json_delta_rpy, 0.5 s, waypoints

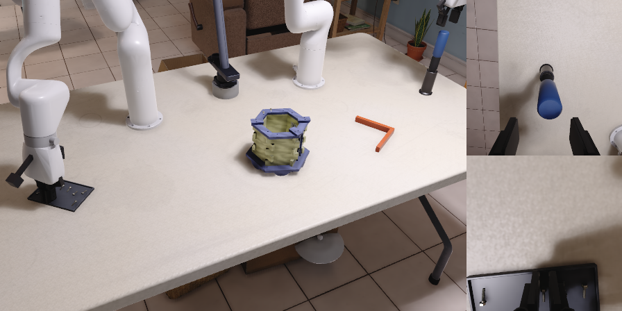R 337 -666 791, 14 -16 -98, -76 -65 0, 10. L 305 697 1045, 0 0 -100, 10 -99 0, 56. Camera 1307 -566 1572, -72 33 -62, 42 91 0

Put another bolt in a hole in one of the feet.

{"right": {"position": {"x": 0.1, "y": 0.4, "z": 1.0}, "rotation": {"roll": -0.1, "pitch": -0.1, "yaw": 0.0}, "grip": 0.00}, "left": {"position": {"x": 0.0, "y": 0.1, "z": 0.1}, "rotation": {"roll": 0.0, "pitch": 0.0, "yaw": -0.6}}}
